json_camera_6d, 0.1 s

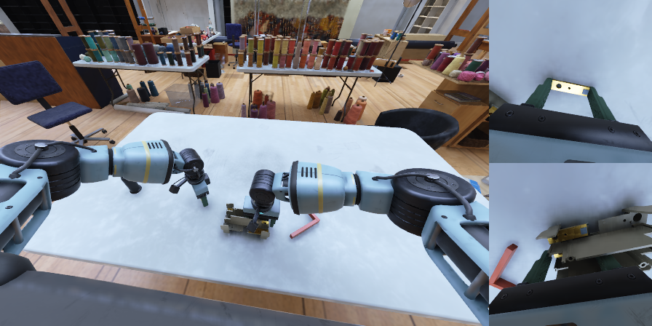R 55 211 589, 1 71 71, -99 -11 12, 76. L -180 143 691, 0 71 70, -51 -61 61, 68. Base. Head 7 45. Camera 600, 0 -71 -70
{"right": {"position": [0.055, 0.211, 0.589], "rotation": [-0.165, 0.698, -0.696, -0.986, -0.109, 0.124], "gripper": 0.076}, "left": {"position": [-0.180, 0.143, 0.691], "rotation": [-0.863, 0.357, -0.359, -0.506, -0.608, 0.612], "gripper": 0.068}, "base": [0.000, 0.000, 0.000], "head": [0.129, 0.781]}

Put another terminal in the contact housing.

{"right": {"position": [0.054, 0.199, 0.578], "rotation": [-0.166, 0.699, -0.695, -0.986, -0.109, 0.126], "gripper": 0.076}, "left": {"position": [-0.180, 0.144, 0.692], "rotation": [-0.863, 0.356, -0.359, -0.506, -0.607, 0.613], "gripper": 0.057}, "base": [0.000, 0.000, 0.000], "head": [0.129, 0.781]}
